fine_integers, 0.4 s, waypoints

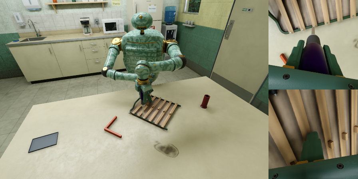R 426 143 35, 16 48 -86, 28 82 50, 0. L 603 120 187, 1 1 -100, 72 69 1, 36. Base. Camera 1240 259 692, -80 -24 -55, -27 96 -3
42649,14339,3462,4820,29136,7874,0,60320,11985,18659,-12344,-28887,-247,3600,0,0,0

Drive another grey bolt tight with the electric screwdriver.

42651,14446,3419,4847,29199,7792,0,59170,8686,18462,-12338,-28873,-225,2582,-6,23,-1
